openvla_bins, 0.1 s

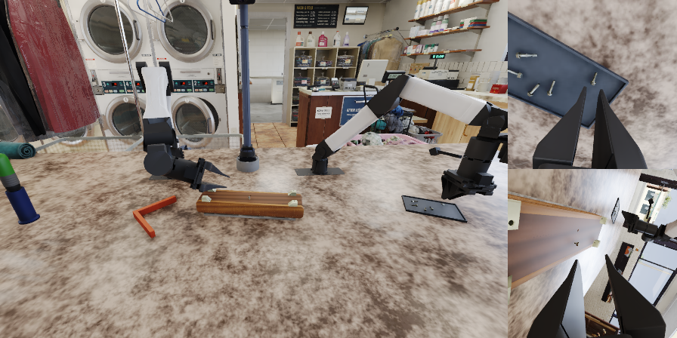R -86 36 669, 93 29 24, 28 -96 5, 28. L 594 83 700, -1 92 40, 100 4 -7, 14. Camera 1167, -1 -91 -41

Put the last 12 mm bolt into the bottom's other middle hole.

128 128 128 128 128 128 95 129 130 129 127 131 129 48
